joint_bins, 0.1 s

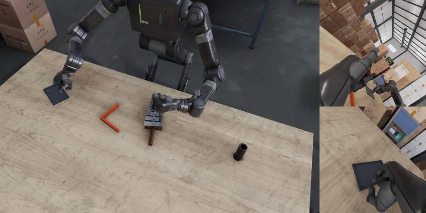R joints 40 42 -43 99 20 -107 105, 490 -348 51, 5 6 -100, 27 -96 -5, 3, tips 17 33 106, 18 60 108, 7 43 74, -10 40 66, -22 39 60. L joints 17 30 -4 89 129 -62 8, 464 174 234, -25 -95 19, -97 23 -11, 0, tips 69 -94 79, 22 -33 69, 5 -29 61, -12 -28 58, -29 -50 72. Torso joints 283. Base. Camera 1167 517 1083, -58 -25 -77, -40 91 1

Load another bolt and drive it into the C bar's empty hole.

131 127 131 115 126 126 130 9 128 128 128 128 128 128 128 128 128 128 128 128 128 128 128 128 128 128 128 128 128 128 0 128 128 128 128 128 128 128 128 128 128 128 128 128 128 128 128 128 128 128
